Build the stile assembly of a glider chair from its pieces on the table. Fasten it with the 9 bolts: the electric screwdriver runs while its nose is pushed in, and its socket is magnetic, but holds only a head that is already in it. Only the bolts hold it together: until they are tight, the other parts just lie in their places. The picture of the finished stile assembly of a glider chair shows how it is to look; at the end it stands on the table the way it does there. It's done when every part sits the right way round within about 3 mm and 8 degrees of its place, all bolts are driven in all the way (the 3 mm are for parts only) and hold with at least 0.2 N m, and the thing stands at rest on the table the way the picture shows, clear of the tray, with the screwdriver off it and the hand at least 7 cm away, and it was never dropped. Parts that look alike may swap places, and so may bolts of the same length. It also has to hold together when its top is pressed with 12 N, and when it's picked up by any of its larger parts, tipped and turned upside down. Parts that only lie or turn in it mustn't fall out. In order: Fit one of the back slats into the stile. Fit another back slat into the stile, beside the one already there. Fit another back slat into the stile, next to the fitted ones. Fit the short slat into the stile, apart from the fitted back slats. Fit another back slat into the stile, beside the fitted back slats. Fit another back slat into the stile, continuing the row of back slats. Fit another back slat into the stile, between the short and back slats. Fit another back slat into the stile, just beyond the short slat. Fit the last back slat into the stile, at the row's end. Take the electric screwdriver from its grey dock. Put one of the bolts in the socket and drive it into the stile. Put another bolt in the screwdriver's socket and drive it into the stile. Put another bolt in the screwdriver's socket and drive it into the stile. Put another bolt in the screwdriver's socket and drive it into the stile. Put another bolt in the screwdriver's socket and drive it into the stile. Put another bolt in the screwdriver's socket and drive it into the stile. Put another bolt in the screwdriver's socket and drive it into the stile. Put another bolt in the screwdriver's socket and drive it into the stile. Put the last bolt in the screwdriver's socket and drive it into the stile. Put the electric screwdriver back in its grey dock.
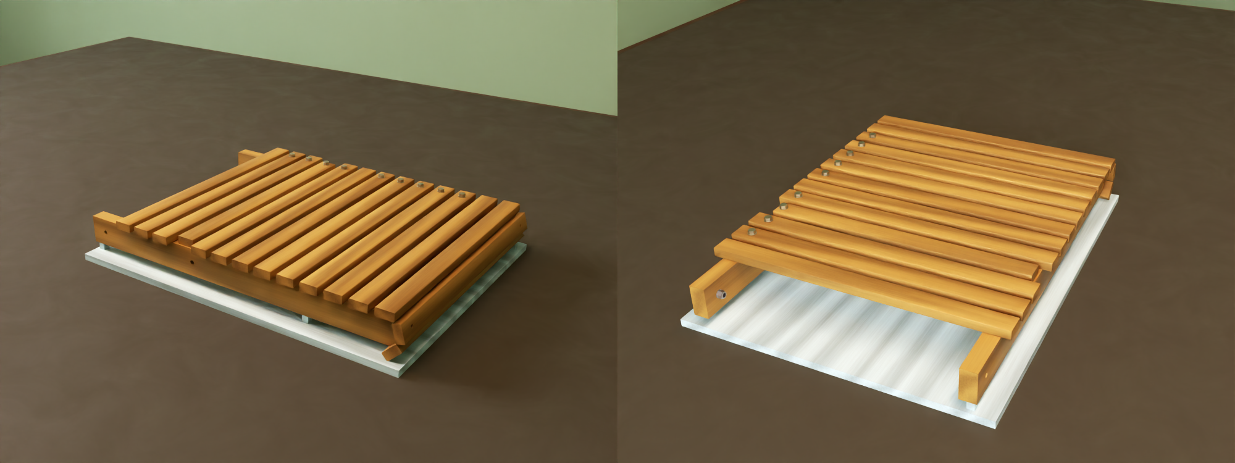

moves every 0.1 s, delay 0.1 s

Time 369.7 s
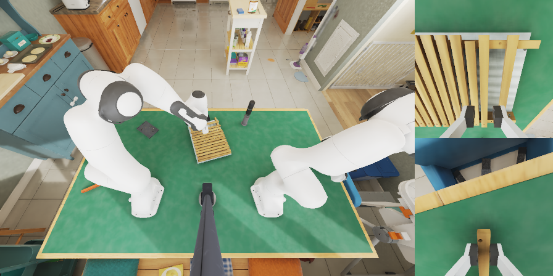C559 R694719322500600500471500404014e636573307 L492700394504600501472501596024e428572334 E500560

R485475517504506506500
R478476525505509510500
R471478532506511513500 L500499500500501500500
R467479537507513515500 L501497501500503499500
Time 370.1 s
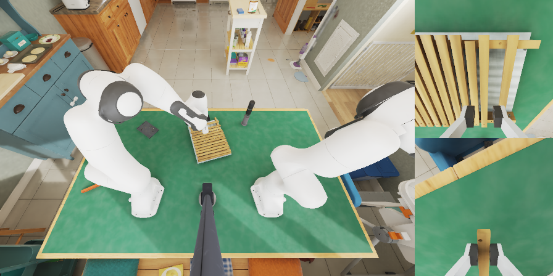C559 R686707331490599507460502408014e625567305 L492700394504600500472501596024e428572334 E500560

R465480539507513517500 L502494502499506498503
R463481539507513518500 L503491504498511496500
R462482538507513518500 L503488506498516494500
R460482536506513518500 L504484507498520492500
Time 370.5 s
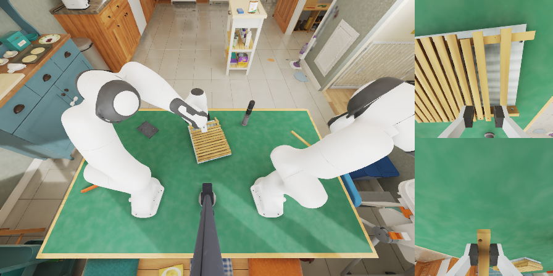C559 R671699347470593520443499418014e616563304 L493697395508600498485503599027e427571334 E500560

R458482535505512519500 L506482508497523490500
R457483533504512519500 L506481508498524489500
R456484532504511519500 L506481508498524489500
R455484530503511519500 L507480509499524489500
